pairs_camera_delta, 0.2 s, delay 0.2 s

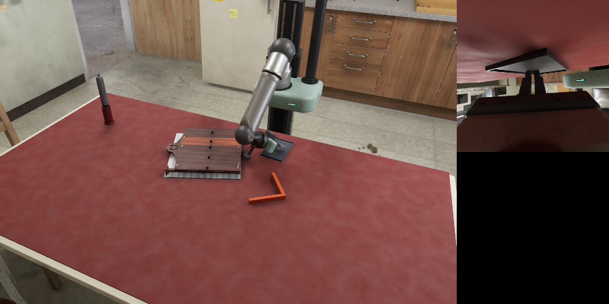R 218 -21 1468, 70 19 69, -53 -49 69, 6. Base. Camera 1616, 0 -81 -58

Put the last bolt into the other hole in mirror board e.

position x=-3 y=-7 z=-5 rotation rx=-1.4 ry=-1.5 rz=+2.1 grip=-6 | base forward=+0 left=+0 turn_left=+0.0
